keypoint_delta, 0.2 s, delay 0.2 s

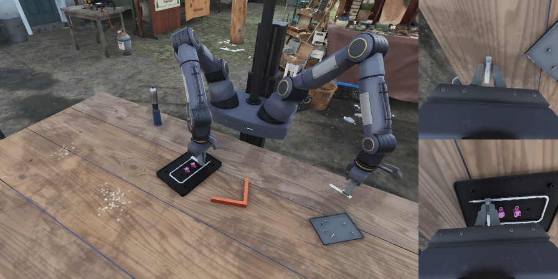R -17 681 701, 2 100 2, -67 3 -74, 7. L 555 675 559, 0 100 0, -75 0 -66, 22. Base. Camera 1474, 1 63 78, 100 -2 0

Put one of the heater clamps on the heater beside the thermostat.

R500501500509499510489500488 L500500500 B500500500
